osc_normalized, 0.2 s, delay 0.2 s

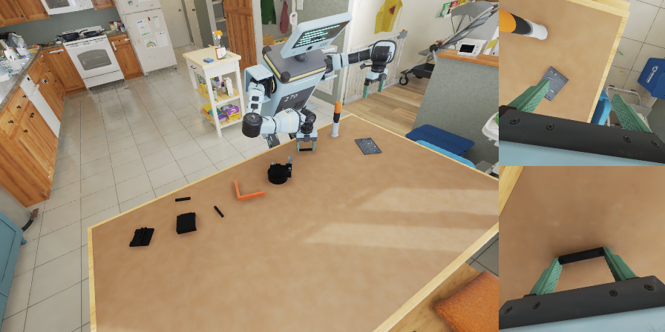R 386 -153 775, 0 0 -100, 57 82 0, 74. L 441 266 1008, 0 0 -100, 0 100 0, 110. Base. Camera 1269 -931 1617, -71 32 -63, 49 86 -11

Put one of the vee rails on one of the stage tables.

[0.003, 0.000, 0.053, 0.000, 0.000, 0.000, -0.17, 0.000, 0.000, 0.000, 0.000, 0.000, 0.000, -1.00, 0.000, 0.000, 0.000]
